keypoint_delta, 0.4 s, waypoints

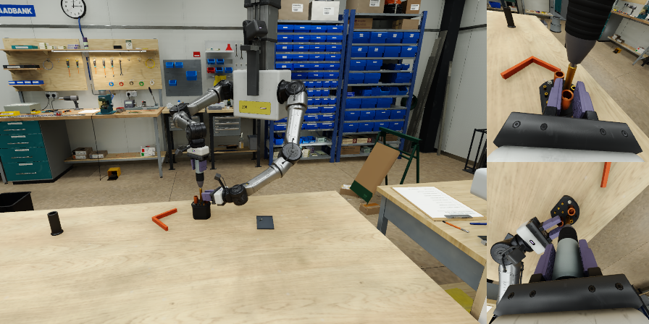R -210 438 1243, 1 100 1, -80 0 60, 37. L -182 577 1233, -91 18 37, 38 0 93, 20. Base. Camera 689, 0 32 95, 100 1 0

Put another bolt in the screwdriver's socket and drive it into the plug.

R500511503470500519529500475 L500500500493500482508500519
